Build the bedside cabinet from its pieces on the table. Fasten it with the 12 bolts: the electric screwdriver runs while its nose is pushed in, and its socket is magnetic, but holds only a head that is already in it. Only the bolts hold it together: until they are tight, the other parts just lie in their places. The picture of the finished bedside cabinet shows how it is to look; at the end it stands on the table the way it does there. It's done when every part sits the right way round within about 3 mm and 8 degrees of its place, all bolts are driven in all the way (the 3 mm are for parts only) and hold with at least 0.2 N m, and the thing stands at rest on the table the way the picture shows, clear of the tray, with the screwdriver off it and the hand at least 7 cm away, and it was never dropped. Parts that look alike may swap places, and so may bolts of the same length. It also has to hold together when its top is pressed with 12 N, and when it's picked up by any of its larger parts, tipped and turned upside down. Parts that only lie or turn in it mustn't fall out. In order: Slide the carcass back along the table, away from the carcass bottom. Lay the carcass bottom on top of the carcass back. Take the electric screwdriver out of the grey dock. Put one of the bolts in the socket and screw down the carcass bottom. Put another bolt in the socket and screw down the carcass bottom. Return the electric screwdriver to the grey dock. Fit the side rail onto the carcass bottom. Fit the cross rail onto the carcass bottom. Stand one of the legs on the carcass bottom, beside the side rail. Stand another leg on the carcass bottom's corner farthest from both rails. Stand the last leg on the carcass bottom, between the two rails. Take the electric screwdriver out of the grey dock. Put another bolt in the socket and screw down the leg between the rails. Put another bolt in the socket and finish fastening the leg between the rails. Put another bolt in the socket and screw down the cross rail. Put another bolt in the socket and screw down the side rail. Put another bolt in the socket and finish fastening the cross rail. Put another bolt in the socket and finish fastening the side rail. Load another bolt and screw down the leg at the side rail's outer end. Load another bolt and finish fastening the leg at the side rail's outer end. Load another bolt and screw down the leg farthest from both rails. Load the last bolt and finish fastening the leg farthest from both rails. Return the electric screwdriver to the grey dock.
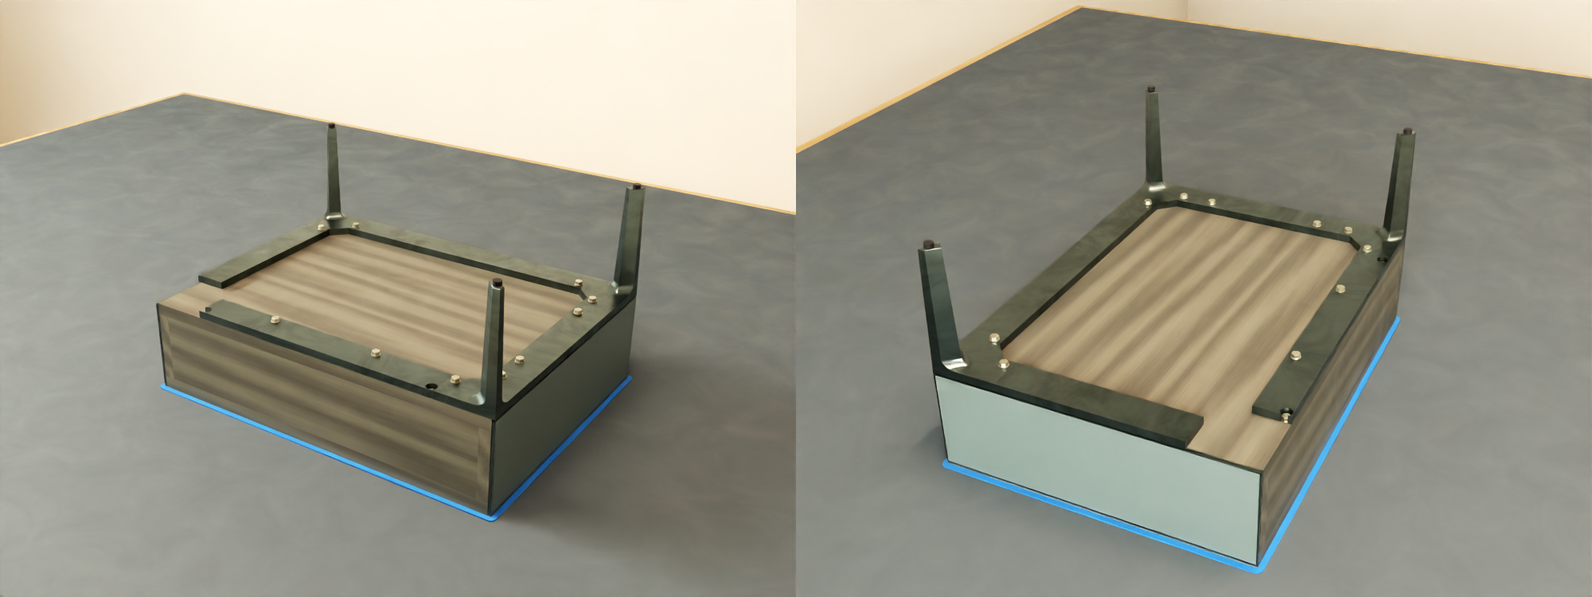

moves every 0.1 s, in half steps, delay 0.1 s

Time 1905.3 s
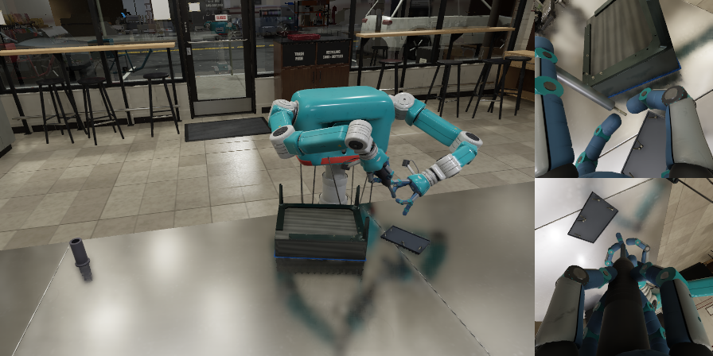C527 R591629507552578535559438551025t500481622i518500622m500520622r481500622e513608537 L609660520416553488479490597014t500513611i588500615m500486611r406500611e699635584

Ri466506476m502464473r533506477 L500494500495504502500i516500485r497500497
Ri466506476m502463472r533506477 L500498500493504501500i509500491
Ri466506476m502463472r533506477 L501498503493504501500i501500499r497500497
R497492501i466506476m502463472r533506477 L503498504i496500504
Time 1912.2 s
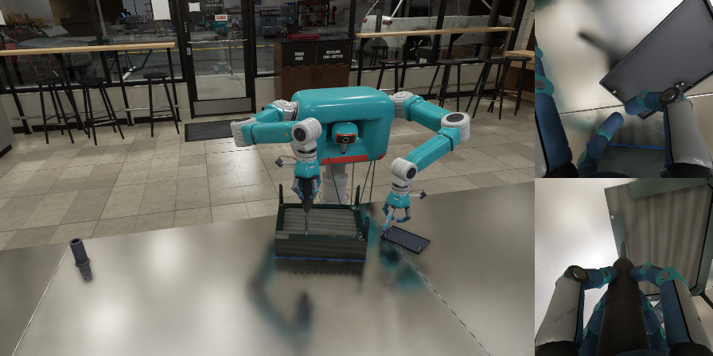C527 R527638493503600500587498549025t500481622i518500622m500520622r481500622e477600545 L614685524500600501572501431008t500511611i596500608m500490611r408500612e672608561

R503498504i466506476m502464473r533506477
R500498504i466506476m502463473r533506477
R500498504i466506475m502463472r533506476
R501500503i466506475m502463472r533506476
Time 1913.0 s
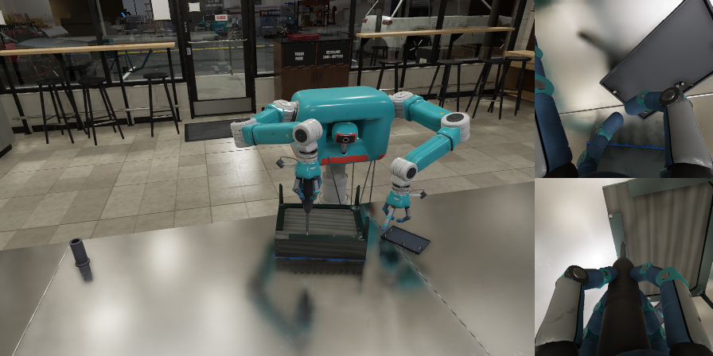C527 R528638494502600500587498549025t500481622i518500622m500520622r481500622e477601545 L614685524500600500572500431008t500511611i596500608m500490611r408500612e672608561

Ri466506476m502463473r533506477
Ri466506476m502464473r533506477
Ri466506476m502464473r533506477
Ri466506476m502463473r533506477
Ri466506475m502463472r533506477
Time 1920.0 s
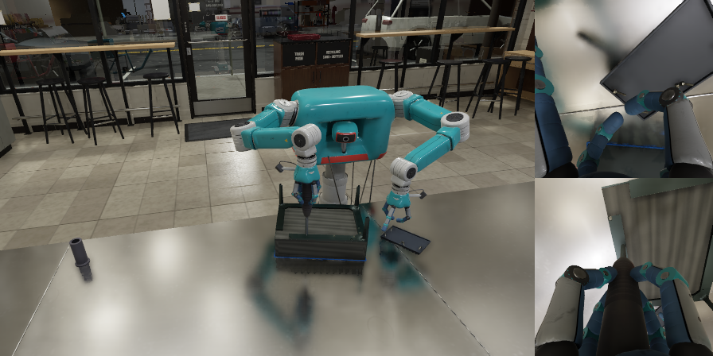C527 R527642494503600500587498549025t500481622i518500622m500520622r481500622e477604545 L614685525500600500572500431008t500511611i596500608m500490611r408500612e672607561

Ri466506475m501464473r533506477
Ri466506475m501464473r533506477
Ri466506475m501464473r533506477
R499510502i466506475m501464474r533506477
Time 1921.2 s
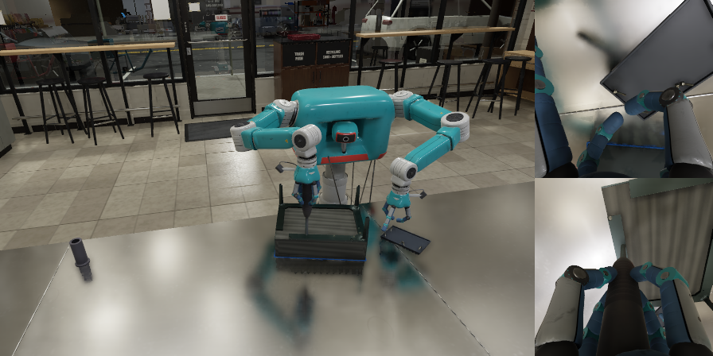C527 R527643494502600500587498549025t500481622i518500622m500519622r481500622e477605545 L614685525500600500572500431008t500511611i596500608m500490611r408500612e672607561

Ri466506475m501464474r533506477
Ri466506475m501464474r533506477
Ri466506475m501464474r533506477
Ri466506475m501464474r533506477
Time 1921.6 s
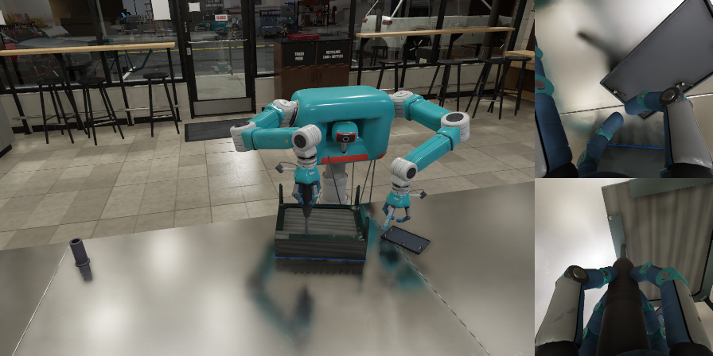C527 R527643494502600500587498549025t500481622i518500622m500519622r481500622e477605545 L614685525500600500572500431008t500511611i596500608m500490611r408500612e672607561

R499512502i466506475m501464474r533506477
Ri466506475m501464474r533506477
Ri466506475m501464473r533506477
Ri466506475m501464473r533506477
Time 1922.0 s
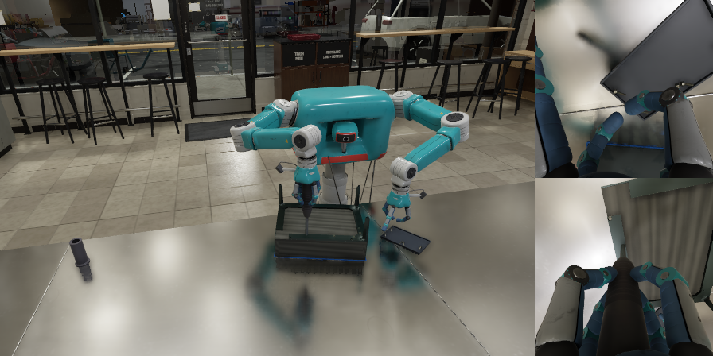C527 R527643494502600499587498549025t500481622i518500622m500519622r481500622e477605545 L614685525500600500572500431008t500511611i596500608m500490611r408500612e672607561

Ri466506475m501464474r533506477
Ri466506475m501464474r533506477
Ri466506475m501464474r533506477
Ri466506475m501464474r533506477
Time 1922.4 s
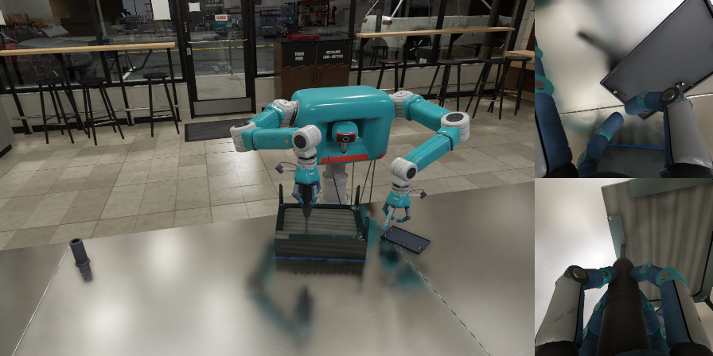C527 R527643494502600500587498549025t500481622i518500622m500519622r481500622e477605545 L614685525500600500572500431008t500511611i596500608m500490611r408500612e672607561

R500512500i466506475m501464474r533506477
Ri466506475m501464474r533506477
Ri466506475m501464474r533506477
Ri466506475m501464473r533506477
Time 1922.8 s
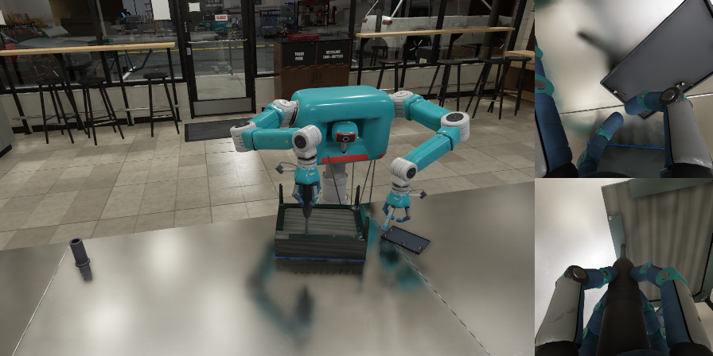C527 R527643494502600500587498549025t500481622i518500622m500519622r481500622e477605545 L614685525500600500572500431008t500511611i596500608m500490611r408500612e672607561

Ri466506475m501464474r533506477
Ri466506475m501464474r533506477
Ri466506475m501464474r533506477
Ri466506475m501464474r533506477
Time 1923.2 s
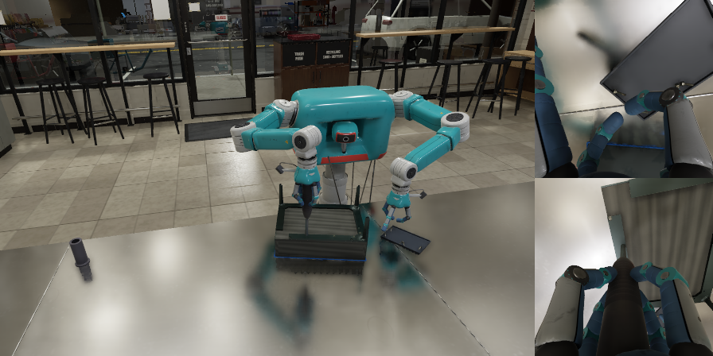C527 R527643494502600500587498549025t500481622i518500622m500519622r481500622e477605545 L614685525500600500572500431008t500511611i596500608m500490611r408500612e672607561

R499512502i466506475m501464474r533506477
Ri466506475m501465474r533506477
Ri466506475m501464474r533506477
Ri466506475m501464473r533506477
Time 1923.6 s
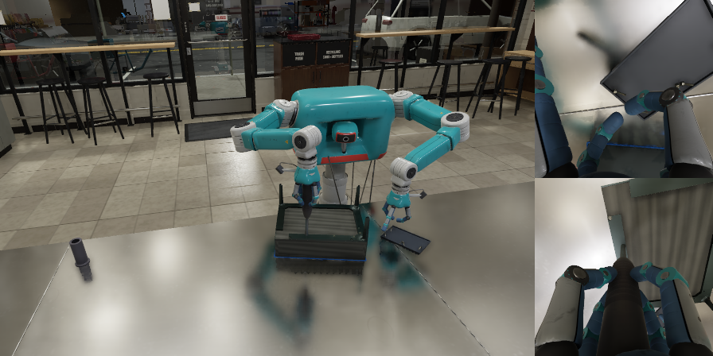C527 R527643494502600500587498549025t500481622i518500622m500519622r481500622e477605545 L614685525500600500572500431008t500511611i596500608m500490611r408500612e672607561

Ri466506475m501464474r533506477
Ri466506475m501464474r533506477
Ri466506475m501464474r533506477
Ri466506475m501464474r533506477
Ri466506475m501464474r533506477
Ri466506475m501464474r533506477
Ri466506475m501464474r533506477
Ri466506475m501464474r533506477
Ri466506475m501464474r533506477
Ri466506475m501464474r533506477
Ri466506475m501464474r533506477
Ri466506475m501464474r533506477
Ri466506475m501464474r533506477
Ri466506475m501464474r533506477
Ri466506475m501464474r533506477
Ri466506475m501464474r533506477
Ri466506475m501464474r533506477
Ri466506475m501464474r533506477
Ri466506475m501464474r533506477
Ri466506475m501464474r533506477
Ri466506475m501464474r533506477
Ri466506475m501464474r533506477
Ri466506475m501464474r533506477
Ri466506475m501464474r533506477
Ri466506475m501464474r533506477
Ri466506475m501464474r533506477
Ri466506475m501464474r533506477
Ri466506475m501464474r533506477
Ri466506475m501464474r533506477
Ri466506475m501464474r533506477
Ri466506475m501464474r533506477
Ri466506475m501464474r533506477
Ri466506475m501464474r533506477
Ri466506475m501464474r533506477
Ri466506475m501464474r533506477 L499500502500496500500
Ri466506475m501464474r533506477 L499506502500490500500
Ri466506475m501464474r533506477 L498514504500482500500
Ri466506476m501464474r533506477 L496520507500474500500
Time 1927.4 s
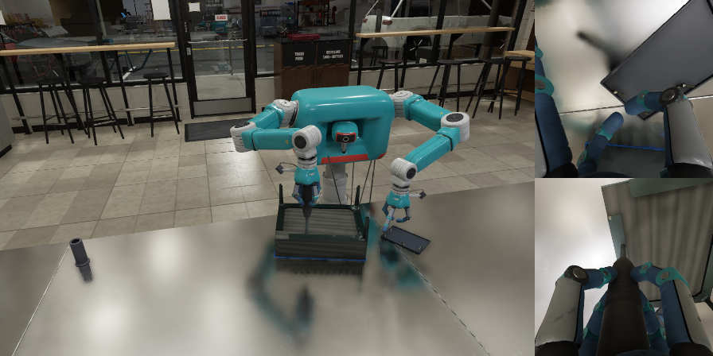C527 R527643494502600500587498549025t500481622i518500622m500519622r481500622e477605545 L614686525500600500576500435008t500511611i596500608m500490611r408500612e672608561

Ri466506475m501464474r533506477 L495526509500468500500
Ri466506475m501464474r533506477 L495528509500468500500
Ri466506475m501464474r533506477 L496528507500476500500
Ri466506476m501464474r533506477 L498524504500488500500
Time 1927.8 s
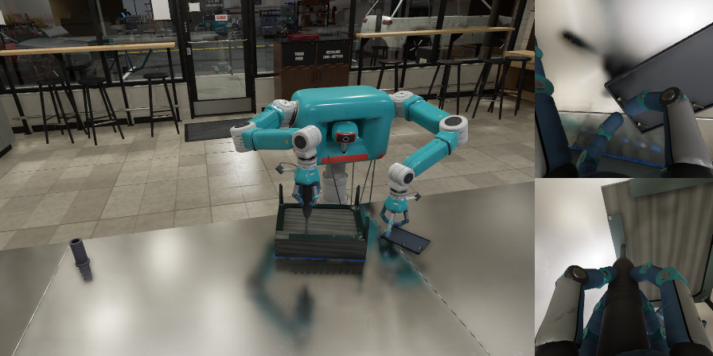C527 R527643494502600500587498549025t500481622i518500622m500519622r481500622e477605545 L613692526500600500588501452008t500511611i596500608m500490611r408500612e671611562

Ri466506476m501464474r533506477 L498516499500496500500
Ri466506476m501464474r533506477 L498510499500498500500
Ri466506475m501464474r533506477 L503504499
Ri466506475m501464474r533506477 L505500498
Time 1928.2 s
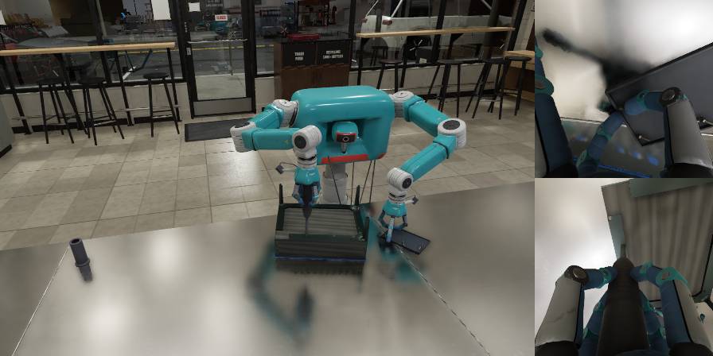C527 R527643494502600500587498549025t500481622i518500622m500519622r481500622e477605545 L613696527499600500590501457008t500511611i596500608m500490611r408500612e670614562

Ri466506476m501464474r533506477 L506498497
Ri466506476m501464474r533506477 L506500497
Ri466506476m501464474r533506477 L506502497
Ri466506476m501464474r533506477 L506502497m500499501
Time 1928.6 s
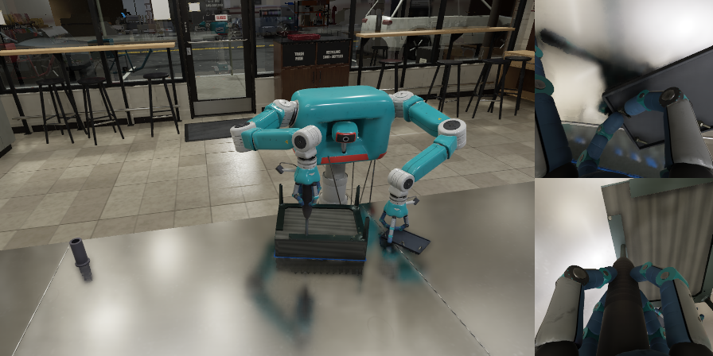C527 R527643494502600499587498549025t500481622i518500622m500519622r481500622e477605545 L614696526499600500590501457007t500511611i596500608m500490610r408500612e671614562

Ri466506476m501464474r533506477 L505502498
Ri466506476m501464474r533506477 L507502499
Ri466506476m501464474r533506477 L508502497m500498502
Ri466506476m501464474r533506477 L508502497
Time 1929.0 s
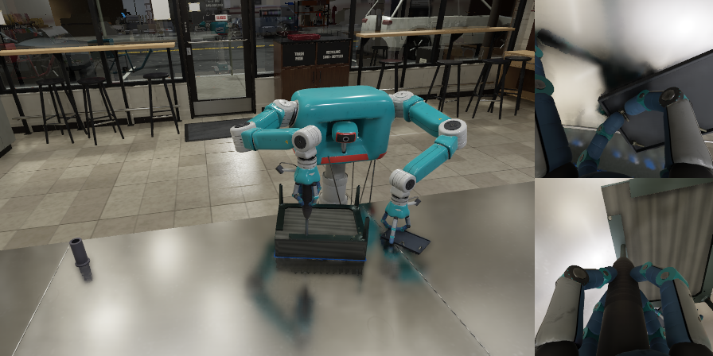C527 R527643494502600499587498549025t500481622i518500622m500519622r481500622e477605545 L616697526499600500590501457007t500511611i596500608m500490610r408500612e672615562

Ri466506476m501464474r533506477 L506502497m500498503
Ri466506476m501464474r533506477 L505502498
Ri466506476m501464474r533506477 L503498499
Ri466506476m501464474r533506477 L499496502m500498502
